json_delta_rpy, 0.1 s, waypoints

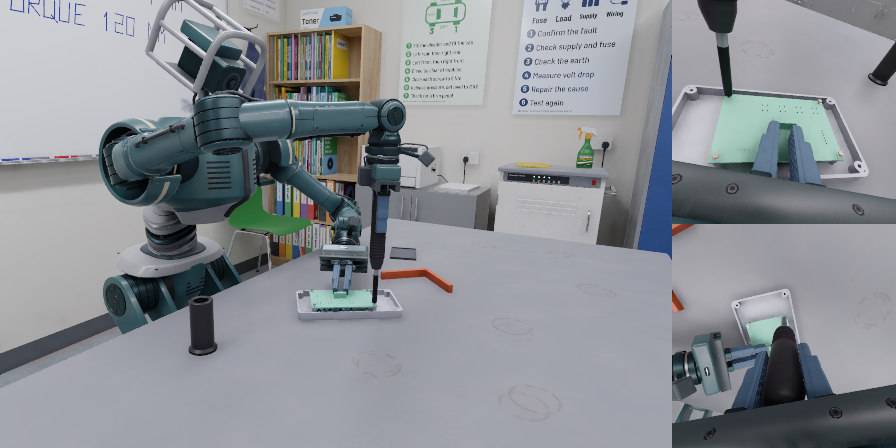R 524 -42 192, -1 0 -100, 58 -81 -1, 31. L 434 -24 35, 36 -83 -43, -92 -39 0, 12. Base. Camera 856 -839 379, -46 86 -22, 88 48 2

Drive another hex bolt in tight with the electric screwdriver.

{"right": {"position": {"x": -1.2, "y": -0.8, "z": 0.8}, "rotation": {"roll": 0.0, "pitch": -0.4, "yaw": 0.3}, "grip": 0.00}, "left": {"position": {"x": -0.3, "y": 0.4, "z": -2.9}, "rotation": {"roll": 0.5, "pitch": 0.4, "yaw": 0.0}}, "base": {"forward": 0.1, "left": 0.1, "turn_left": 0.0}}
